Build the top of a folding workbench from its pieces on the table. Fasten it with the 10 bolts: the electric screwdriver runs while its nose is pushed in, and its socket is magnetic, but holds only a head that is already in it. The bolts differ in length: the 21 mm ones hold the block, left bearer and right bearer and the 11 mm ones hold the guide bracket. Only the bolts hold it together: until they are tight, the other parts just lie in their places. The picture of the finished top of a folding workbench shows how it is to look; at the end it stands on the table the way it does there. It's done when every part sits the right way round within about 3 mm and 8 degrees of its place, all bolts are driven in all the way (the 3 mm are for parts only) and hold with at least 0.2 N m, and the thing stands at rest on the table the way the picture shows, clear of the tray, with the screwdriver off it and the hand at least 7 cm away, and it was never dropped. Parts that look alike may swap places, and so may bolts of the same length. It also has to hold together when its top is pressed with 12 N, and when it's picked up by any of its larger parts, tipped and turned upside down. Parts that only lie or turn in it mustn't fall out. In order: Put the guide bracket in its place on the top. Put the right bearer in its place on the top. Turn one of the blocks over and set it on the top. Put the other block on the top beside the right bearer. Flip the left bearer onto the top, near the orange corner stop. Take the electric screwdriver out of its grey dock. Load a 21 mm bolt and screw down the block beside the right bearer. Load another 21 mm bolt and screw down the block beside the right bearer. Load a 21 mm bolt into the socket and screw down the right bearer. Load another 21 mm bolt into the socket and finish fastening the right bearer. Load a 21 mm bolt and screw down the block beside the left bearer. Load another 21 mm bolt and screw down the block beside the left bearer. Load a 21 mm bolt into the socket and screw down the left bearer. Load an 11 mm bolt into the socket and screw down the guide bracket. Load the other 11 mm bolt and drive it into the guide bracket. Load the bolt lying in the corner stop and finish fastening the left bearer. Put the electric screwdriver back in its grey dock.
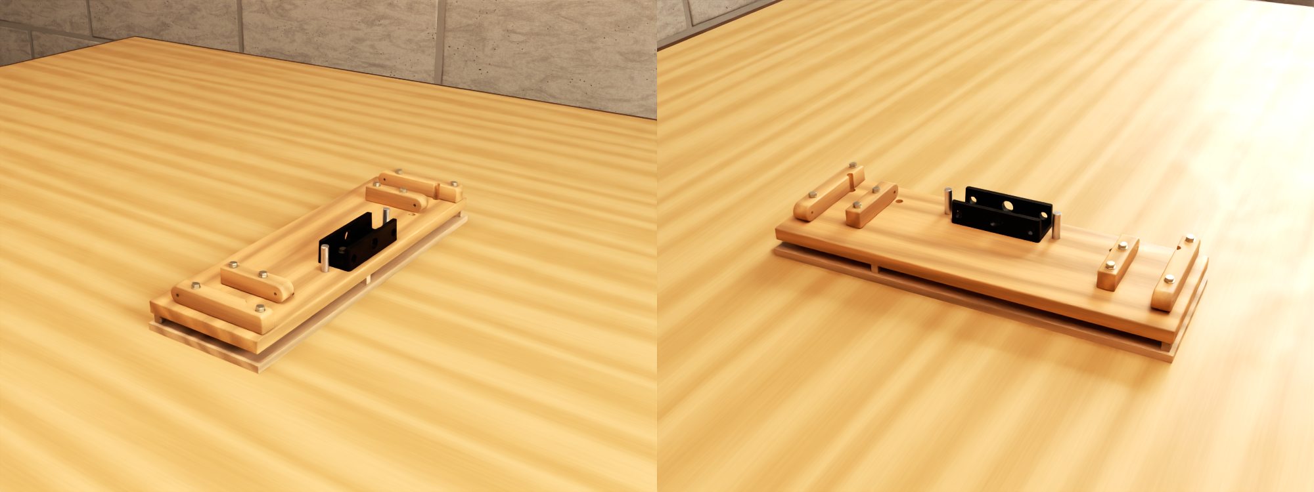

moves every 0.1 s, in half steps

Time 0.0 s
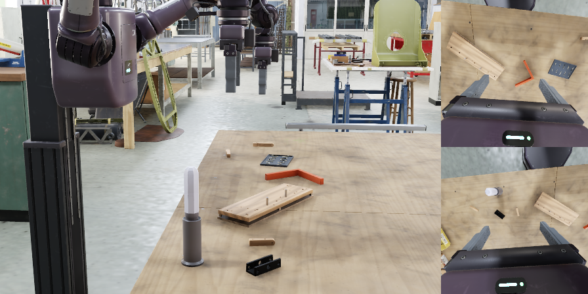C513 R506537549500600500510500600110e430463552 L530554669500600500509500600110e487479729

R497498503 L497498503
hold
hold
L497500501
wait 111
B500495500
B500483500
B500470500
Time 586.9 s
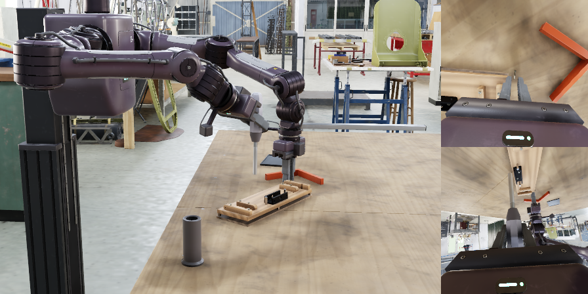C513 R524566592560554559430500571029e413521520 L550621658499600500563500578013e497527705

L497510503
L497510501500500500504
L497510501
L497510501
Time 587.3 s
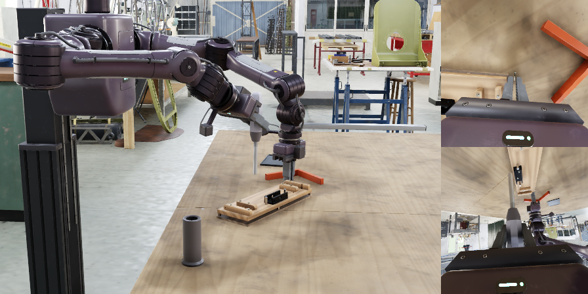C513 R524565592560554559430500571029e413521520 L550624658499600500563500578006e497528704

L497508501
L497508503
L497508503
L497508503
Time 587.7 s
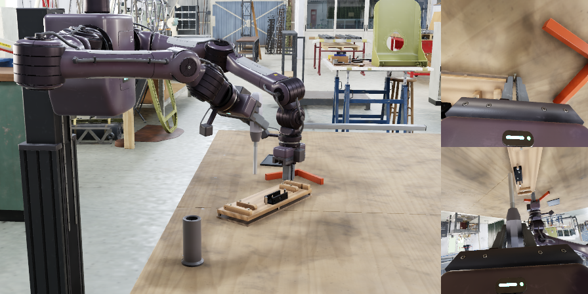C513 R524565592560554559430500571029e413521520 L550626658499600500563500578007e497530703

L497508501
hold
hold
L497500501500500500503
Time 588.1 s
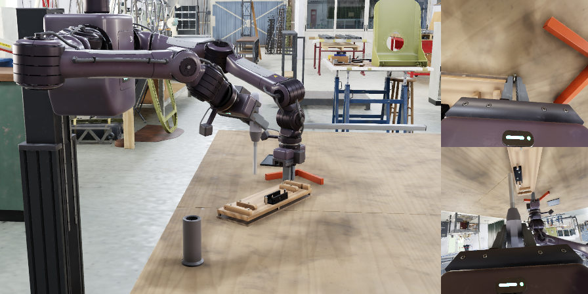C513 R524565592560554559430500571029e413521520 L550627658499600500563500578007e497530702

L497500501500500500503
L497500501500500500503
L497500503500500500503
L497502503498500499503
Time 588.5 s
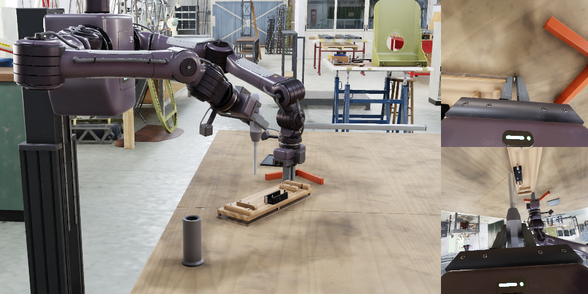C513 R524565592560554559430500571029e413521520 L550627658499600501563500578010e497530702

hold
L495500503500500500497
hold
hold
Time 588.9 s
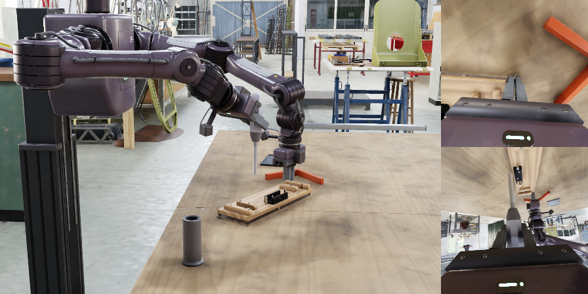C513 R524565592560554559430500571029e413521520 L550627658500600500563500578003e497530703

hold
hold
hold
hold
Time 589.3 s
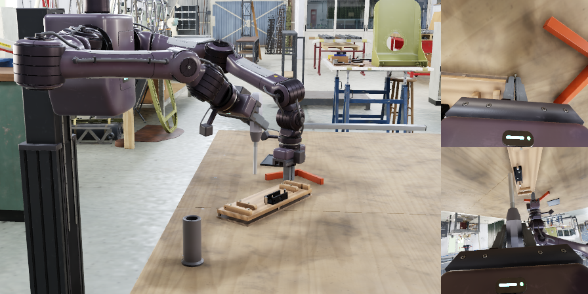C513 R524565592560554559430500571029e413521520 L550627658500600500563500578003e497530703

L495500503
L490500505
L487500509
L486500510
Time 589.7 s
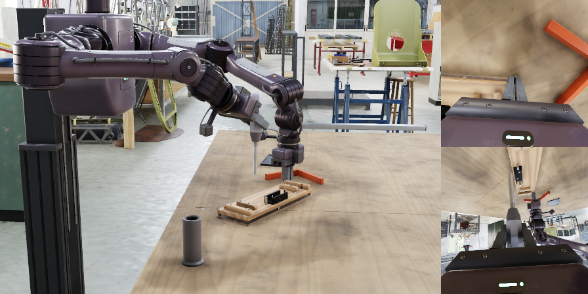C513 R524565592560554559430500571029e413521520 L549627659500600500563500578003e497530705

hold
hold
L494500505
L494500505500500500495
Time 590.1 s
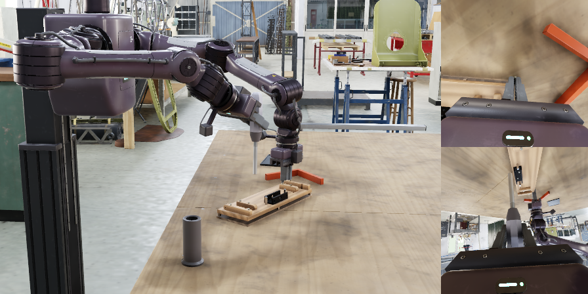C513 R524565592560554559430500571029e413521520 L548627659500600500563500578003e497530706

hold
L497500503
hold
hold
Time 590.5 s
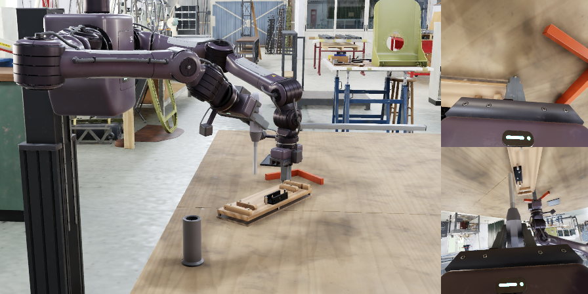C513 R524565592560554559430500571029e413521520 L548627660500600500563500578000e497530706

hold
hold
hold
hold
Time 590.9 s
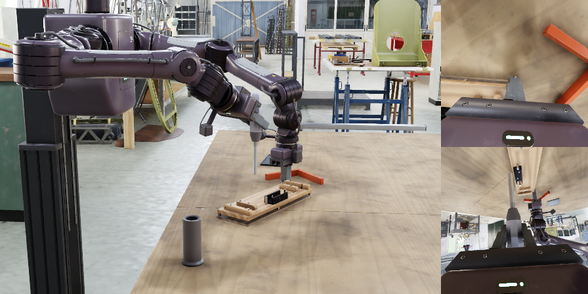C513 R524565592560554559430500571029e413521520 L548627660500600500563500578000e497530706

hold
hold
hold
hold
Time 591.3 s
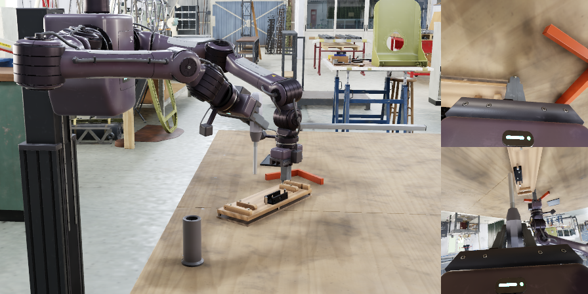C513 R524565592560554559430500571029e413521520 L548627660500600500563500578000e497530706

hold
hold
hold
hold
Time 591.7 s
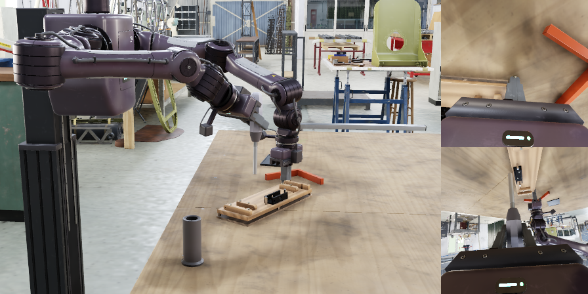C513 R524565592560554559430500571029e413521520 L548627660500600500563500578000e497530706

hold
hold
hold
hold
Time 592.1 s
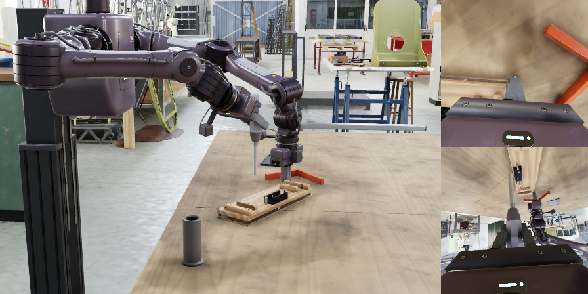C513 R524565592560554559430500571029e413521520 L548627660500600500563500578000e497530706

hold
hold
hold
hold
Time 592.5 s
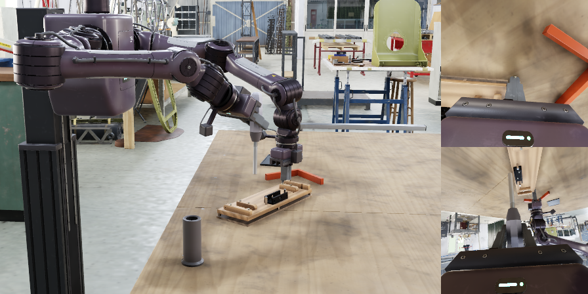C513 R524565592560554559430500571029e413521520 L548627660500600500563500578000e497530706

hold
hold
hold
hold
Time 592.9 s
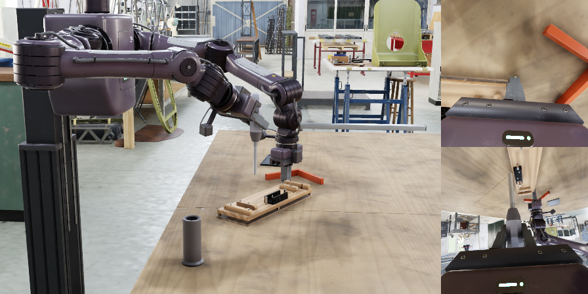C513 R524565592560554559430500571029e413521520 L548627660500600500563500578000e497530706

hold
hold
hold
hold
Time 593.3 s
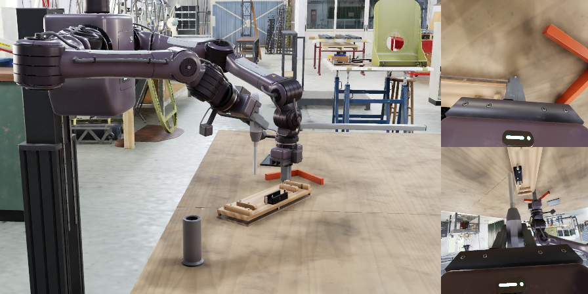C513 R524565592560554559430500571029e413521520 L548627660500600500563500578000e497530706

hold
hold
hold
hold
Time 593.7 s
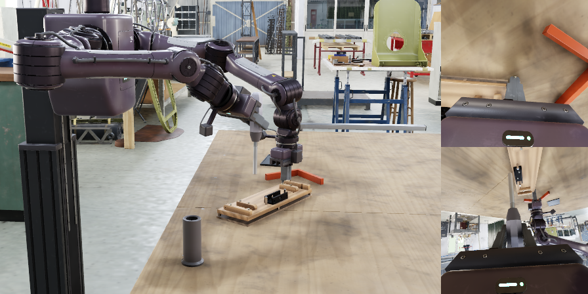C513 R524565592560554559430500571029e413521520 L548627660500600500563500578000e497530706

hold
hold
hold
hold
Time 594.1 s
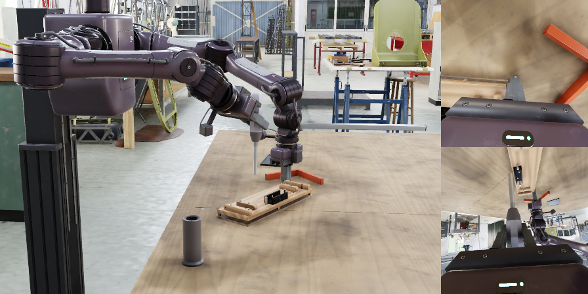C513 R524565592560554559430500571029e413521520 L548627660500600500563500578000e497530706

hold
hold
hold
hold
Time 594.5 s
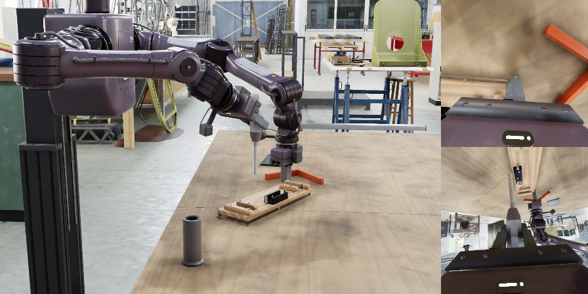C513 R524565592560554559430500571029e413521520 L548627660500600500563500578000e497530706

hold
hold
hold
hold
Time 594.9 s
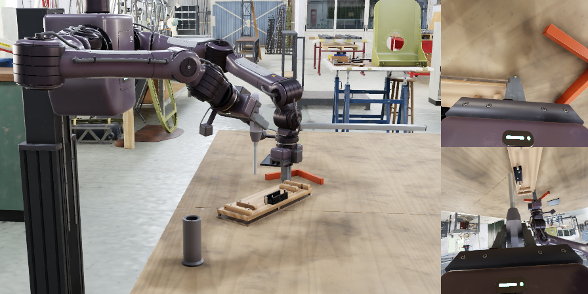C513 R524565592560554559430500571029e413521520 L548627660500600500563500578000e497530706

hold
hold
hold
hold
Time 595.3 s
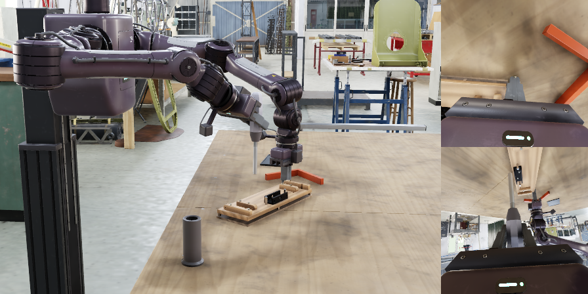C513 R524565592560554559430500571029e413521520 L548627660500600500563500578000e497530706

hold
hold
hold
hold
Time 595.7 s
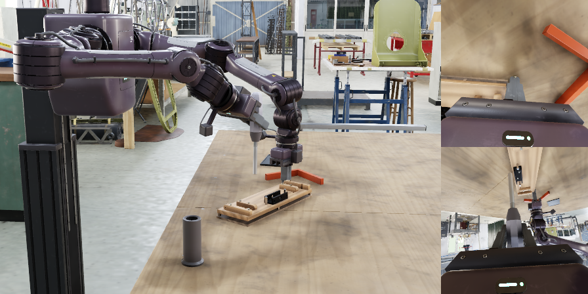C513 R524565592560554559430500571029e413521520 L548627660500600500563500578000e497530706

hold
hold
hold
hold
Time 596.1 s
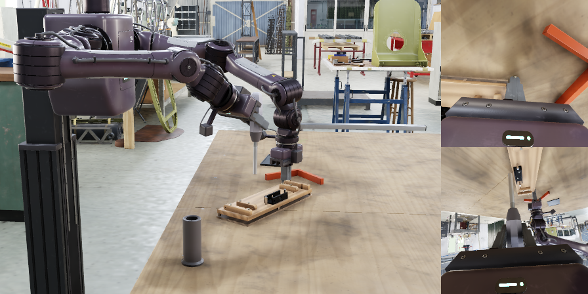C513 R524565592560554559430500571029e413521520 L548627660500600500563500578000e497530706

hold
hold
hold
hold
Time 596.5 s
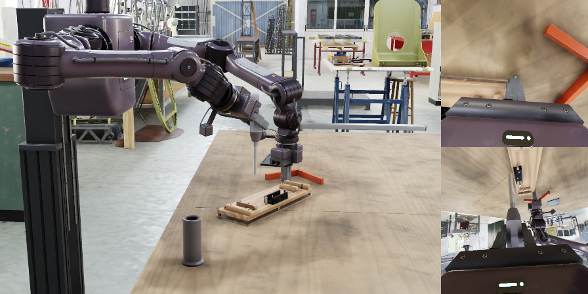C513 R524565592560554559430500571029e413521520 L548627660500600500563500578000e497530706

hold
hold
hold
hold
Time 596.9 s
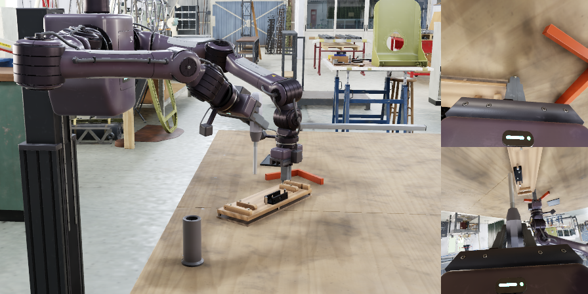C513 R524565592560554559430500571029e413521520 L548627660500600500563500578000e497530706

hold
hold
hold
hold
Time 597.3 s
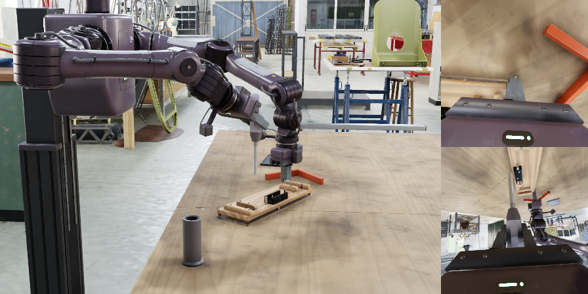C513 R524565592560554559430500571029e413521520 L548627660500600500563500578000e497530706

hold
hold
hold
hold
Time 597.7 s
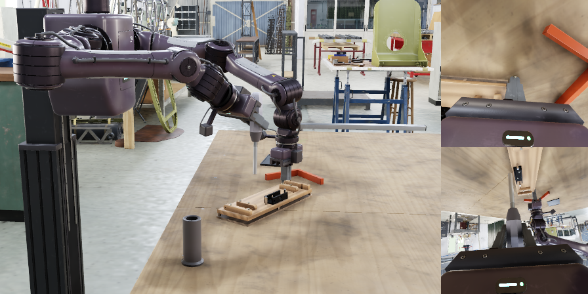C513 R524565592560554559430500571029e413521520 L548627660500600500563500578000e497530706

hold
hold
hold
hold
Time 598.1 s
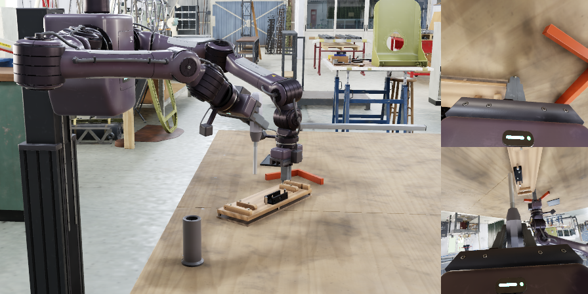C513 R524565592560554559430500571029e413521520 L548627660500600500563500578000e497530706

hold
hold
hold
hold
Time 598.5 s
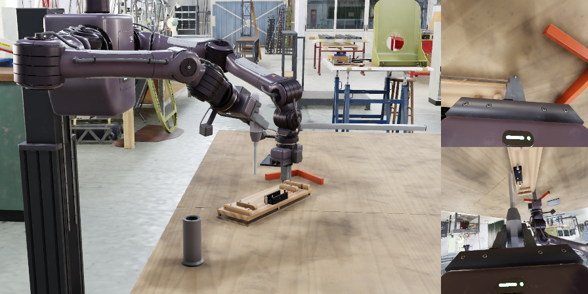C513 R524565592560554559430500571029e413521520 L548627660500600500563500578000e497530706

hold
hold
hold
hold
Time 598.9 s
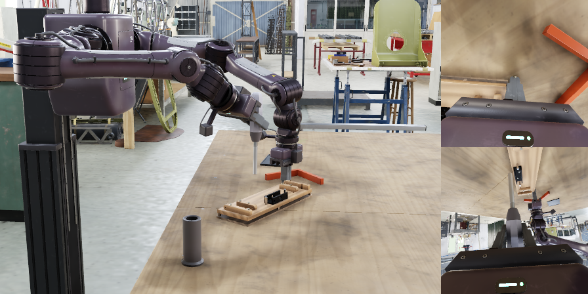C513 R524565592560554559430500571029e413521520 L548627660500600500563500578000e497530706

hold
hold
hold
hold
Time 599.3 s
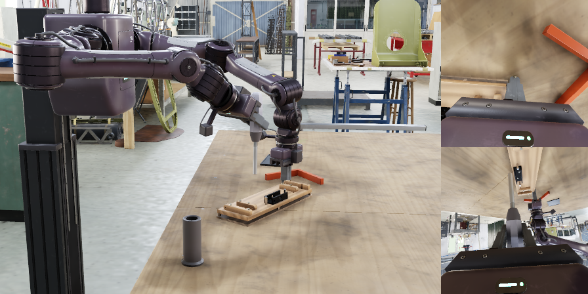C513 R524565592560554559430500571029e413521520 L548627660500600500563500578000e497530706

L497500503500500500514
L497500503500500500508
hold
hold
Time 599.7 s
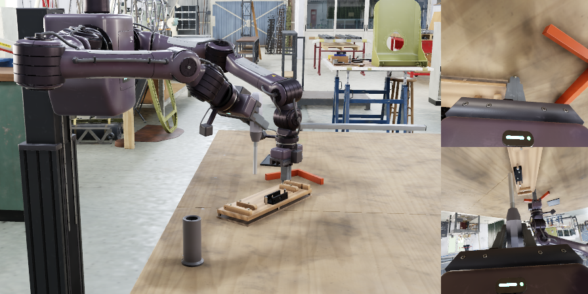C513 R524565592560554559430500571029e413521520 L548627660500600500563500578002e497530706

hold
hold
hold
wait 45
L497500503500498500494
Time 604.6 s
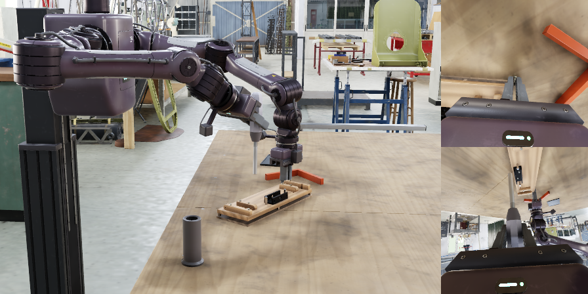C513 R524565592560554559430500571029e413521520 L548627660500600500563500578006e497530706

hold
L497500503500500500500
hold
hold
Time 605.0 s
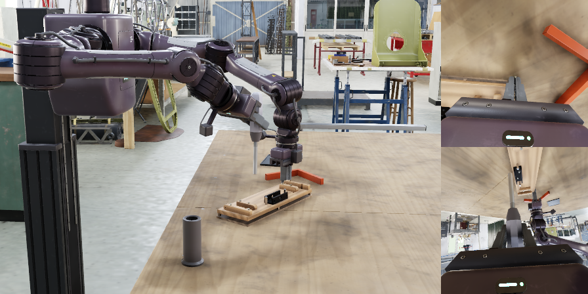C513 R524565592560554559430500571029e413521520 L548627660500600500563500578002e497530706

hold
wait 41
L497486501
L497470501
L498454499497510497500e502468513
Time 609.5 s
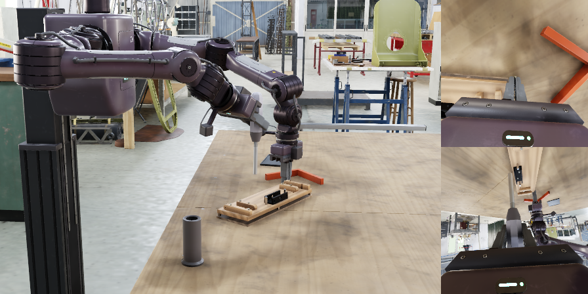C513 R524565592560554559430500571029e413521520 L548623660500600500563500577002e497529707

L495444496492524493500
L494450494486542490500
L492466491482558484500
L493476489480566477500
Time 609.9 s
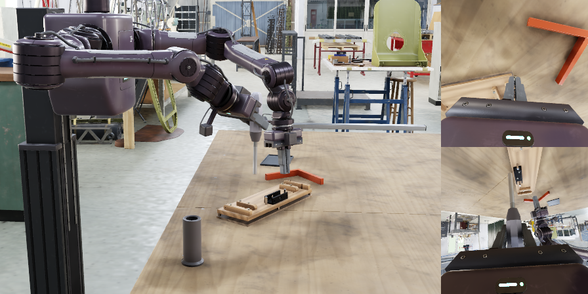C513 R524565592560554559430500571029e413521520 L547614658508599487587499549002e497521719

L493480489481566473500
L491482489484566472500e485486556
Re506502500 L491482489487566469500
L493484487488562465500
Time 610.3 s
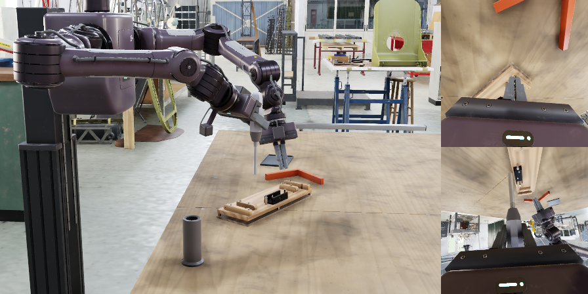C513 R524565592560554559430500571029e413520520 L546610655518594471598484507002e493518733

L491486487488562463500e480494544
Re506502500 L491480487491560460500
L490482486493558456500
L491484487494556452500
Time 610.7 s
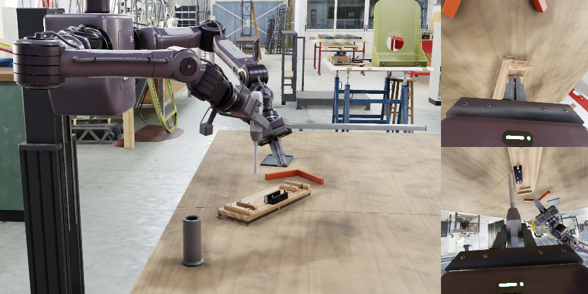C513 R524565592560554559430500571029e413521520 L544606651529583452578450462002e489516742

L489492488496554451500
L492490485499552449500
L492492485500550446500
L490490484501548442500
